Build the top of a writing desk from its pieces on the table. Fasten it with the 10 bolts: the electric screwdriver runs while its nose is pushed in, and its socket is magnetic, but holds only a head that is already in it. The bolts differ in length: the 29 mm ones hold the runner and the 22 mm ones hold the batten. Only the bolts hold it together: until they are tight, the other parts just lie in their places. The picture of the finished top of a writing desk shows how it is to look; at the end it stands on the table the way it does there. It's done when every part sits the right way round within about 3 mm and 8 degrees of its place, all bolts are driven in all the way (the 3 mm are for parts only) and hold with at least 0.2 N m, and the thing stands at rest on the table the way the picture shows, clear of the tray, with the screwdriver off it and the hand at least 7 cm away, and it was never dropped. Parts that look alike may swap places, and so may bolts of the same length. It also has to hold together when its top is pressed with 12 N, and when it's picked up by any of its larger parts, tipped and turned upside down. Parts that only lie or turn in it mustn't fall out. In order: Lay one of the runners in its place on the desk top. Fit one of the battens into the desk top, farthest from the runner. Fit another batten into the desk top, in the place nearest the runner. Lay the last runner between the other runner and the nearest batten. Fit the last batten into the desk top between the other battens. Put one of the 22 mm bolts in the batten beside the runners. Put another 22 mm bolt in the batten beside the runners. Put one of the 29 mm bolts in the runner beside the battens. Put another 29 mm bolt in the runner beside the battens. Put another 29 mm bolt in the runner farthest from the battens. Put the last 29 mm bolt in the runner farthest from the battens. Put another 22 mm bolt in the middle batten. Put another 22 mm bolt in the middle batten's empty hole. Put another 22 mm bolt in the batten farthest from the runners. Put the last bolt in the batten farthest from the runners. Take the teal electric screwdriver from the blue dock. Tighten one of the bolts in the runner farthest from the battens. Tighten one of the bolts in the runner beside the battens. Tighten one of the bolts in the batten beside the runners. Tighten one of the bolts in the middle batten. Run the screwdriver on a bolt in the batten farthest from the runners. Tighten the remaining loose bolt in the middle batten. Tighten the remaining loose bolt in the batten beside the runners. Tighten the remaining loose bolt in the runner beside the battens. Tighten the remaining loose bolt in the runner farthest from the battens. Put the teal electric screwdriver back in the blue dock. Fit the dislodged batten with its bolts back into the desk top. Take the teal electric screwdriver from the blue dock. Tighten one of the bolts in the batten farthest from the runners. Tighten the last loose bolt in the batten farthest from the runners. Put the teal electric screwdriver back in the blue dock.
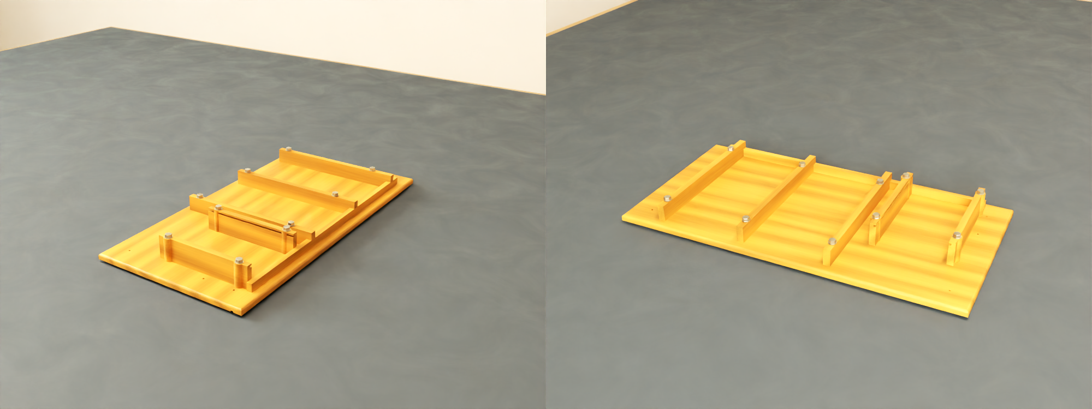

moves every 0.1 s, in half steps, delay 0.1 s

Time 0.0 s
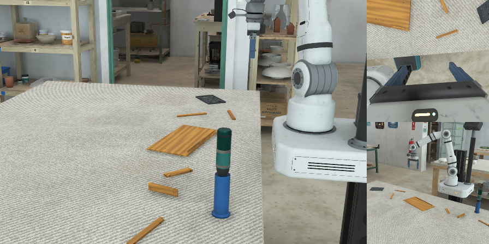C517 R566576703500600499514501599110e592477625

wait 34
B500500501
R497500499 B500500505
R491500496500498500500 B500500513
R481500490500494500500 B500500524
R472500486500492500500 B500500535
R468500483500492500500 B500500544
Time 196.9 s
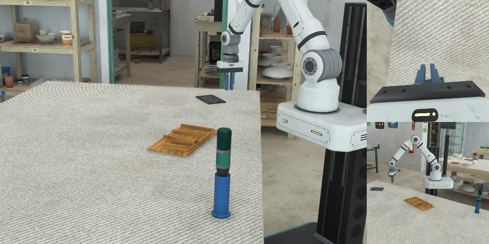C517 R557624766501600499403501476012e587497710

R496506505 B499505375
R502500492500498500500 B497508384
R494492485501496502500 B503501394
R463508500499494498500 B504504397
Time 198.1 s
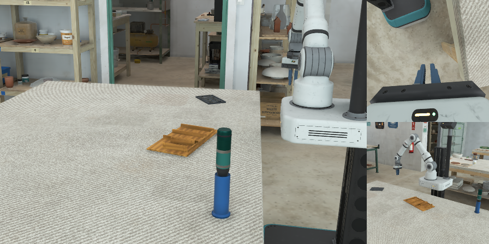C517 R636625793500600500409500541012e628495732

R466498496500492500500 B502512435
R466506505498492501500 B501515445
R473496492500494500500 B500515453
R469498497500494500500 B501515457
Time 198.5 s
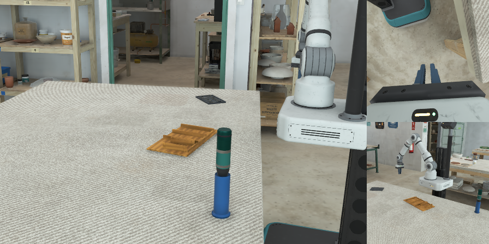C517 R644624793500600500411500546012e632495733

R468504504500494500500 B499516465
R471500498500492500500 B499516474
R468498500500492500500 B501515483
R463502504500492500500 B510515488
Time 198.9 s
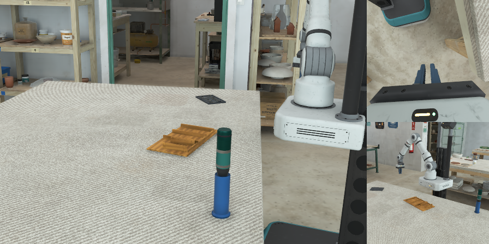C517 R643625793500600499411501546012e631494734

R470500500500494500500 B519515489
R482500501 B523514485
R497500504 B518514483
R508500502 B508514484
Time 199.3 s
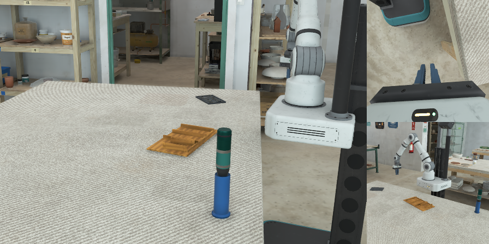C517 R629625797501600499409501542012e622494736

R503498498 B500514493
R481500499501496502500 B497513515
R445500503500488500500 B497513539
R418500500500482500500 B497513563
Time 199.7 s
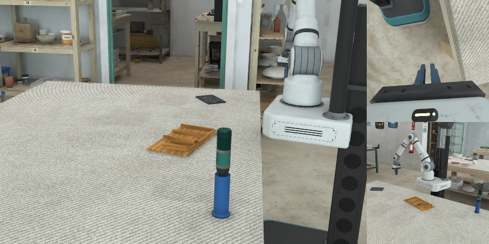C517 R621625797500600500407500537012e616494737

R414500493500480500500 B497513578
R427500488500484500500 B497513583
R455500488500490500500 B497513580
R488500495 B497514568
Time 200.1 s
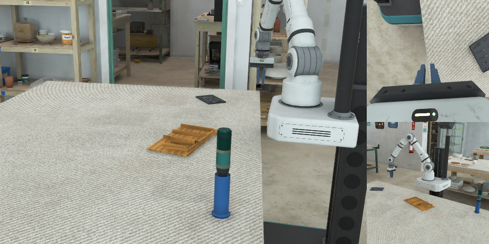C517 R587625792501600500401501511012e598493733

R521500504500504500500 B497515550
R546500513500512500500
R560500517501514502500
R554500516501512502500
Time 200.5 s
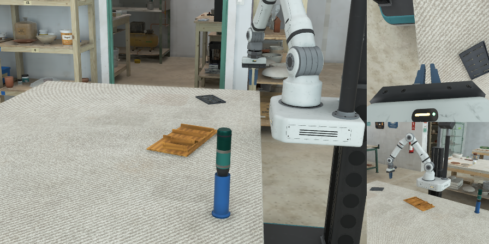C517 R586625791500600500401500510012e598493732

R540500510500510500500
R527500508499506498500
R517500506499504498500
R509500504500502500500
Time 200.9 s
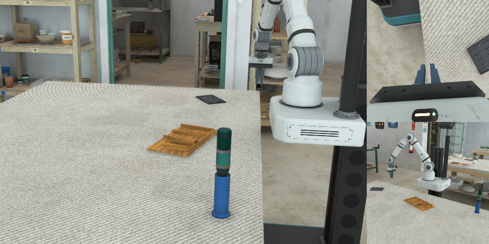C517 R592625793501600500401501515012e601494733

R504500500
R502500499
hold
B500500500
R500500500500500500503
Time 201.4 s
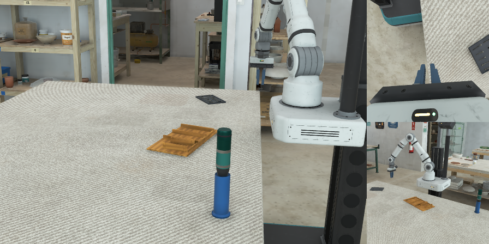C517 R593625793500600500401500515012e601494733

R493500499499502498500
R480502502499506494500
R461506503496510489496
R445512503495516482500
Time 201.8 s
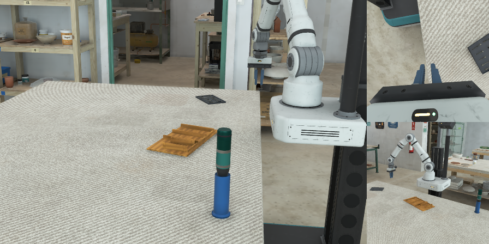C517 R590625793503600499402504518015e600494734

R428516501496522477500
R412520503498526471500
R406522504502530467500
R404522505507532464500
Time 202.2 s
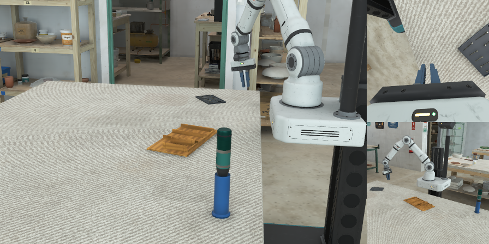C517 R574628793521598494408522534011e587500737

R404518508516532463500
R401514511525530463500
R402510513532530464500
R407504513541530466500
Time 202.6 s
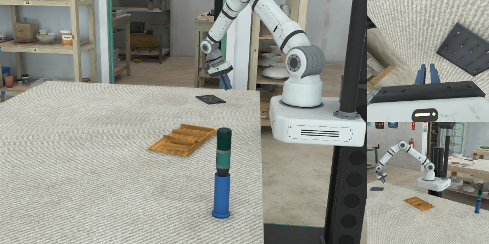C517 R553631795546589500427538557011e567513740

R410502515547528469500
R412508514551526472500
R414516513554524477500
R417522512556520481500
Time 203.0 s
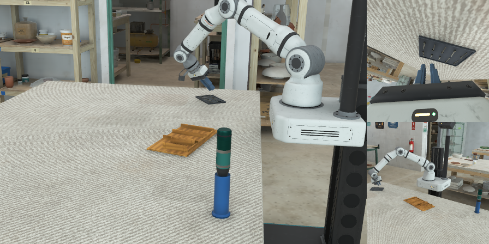C517 R532633798568571519452524584011e544534737

R431522508549516485500
R449522508538512490500
R470516508524508494500
R486510503512504498500
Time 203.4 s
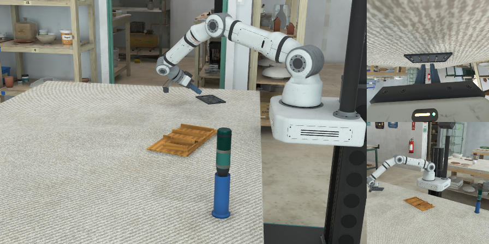C517 R520637800576558530461503592011e535550734

R497506502506500499500
hold
R502500499500500500500
hold
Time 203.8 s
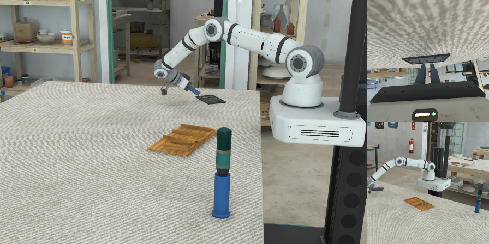C517 R520638800576557531462500592011e534552734

hold
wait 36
R504496503
R510492506500498500500
R521488509500496500500
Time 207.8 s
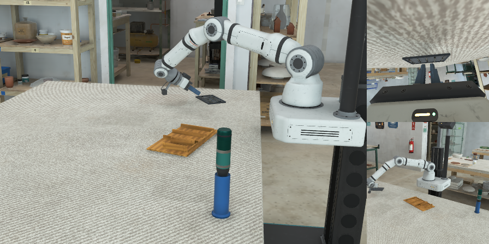C517 R520637800576557532461500592011e535551734

R535484513500496500500
R545486516500494500500
R554494518500492500500
R554508518500494500500
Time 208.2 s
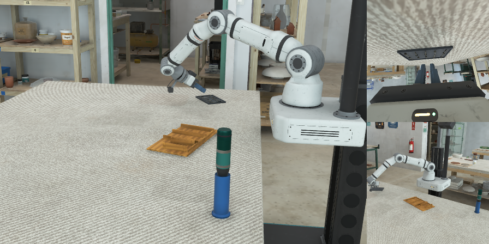C517 R528635803575557535458500591011e538545736

R548522517500494500500
R535528513
R522522506500498500500
R511518503
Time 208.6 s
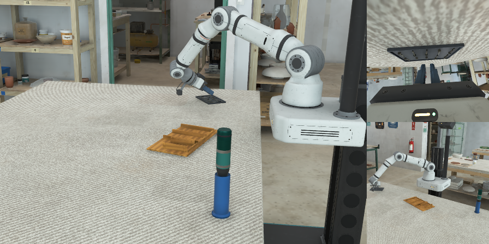C517 R537639807573557537455500589011e542541738

R504512503
R501506502
R500502500
hold
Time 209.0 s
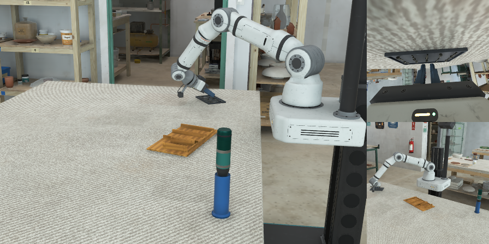C517 R538642807573557537454500589011e542543739

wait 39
R504504503
R506506503
R509508504
R508506502
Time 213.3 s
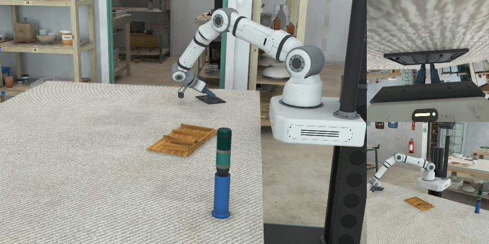C517 R539642807573557537454500589011e542543740

R506506503498502501500
R505506502
R503506501
R500506500
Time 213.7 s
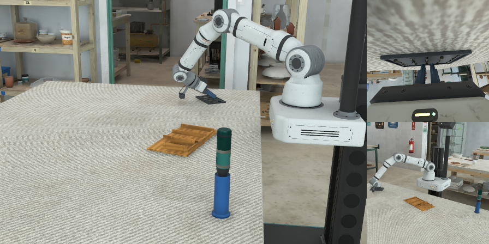C517 R540644808573557536455501589011e542544741

R498506501
R501506502
hold
hold
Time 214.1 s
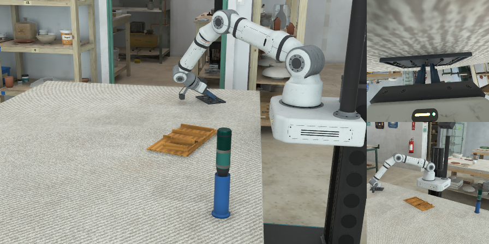C517 R540645808573557536455501589011e542545741

R500504500500500500489
hold
hold
hold
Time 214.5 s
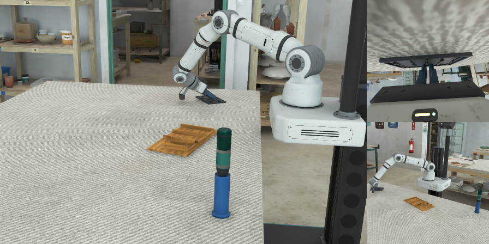C517 R540645808574557536455501589006e542545741

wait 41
R500502500
R501498497
R501490493
R498482480497498504500
R496476463492496507500
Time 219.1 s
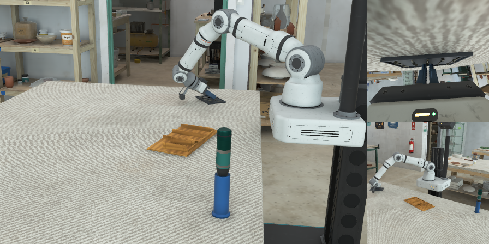C517 R540644807573557536455501589006e542544740

R493472442488494511500
R490470423484492513500
R483470407482490517500
R480472397478490519500
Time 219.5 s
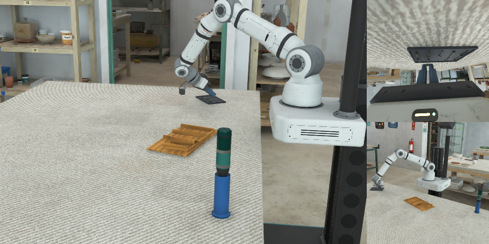C517 R538638794566567535450505586006e544526731

R477474392478490519500
R477474392478488519500
R478478394478488519500
R478484394477488520500
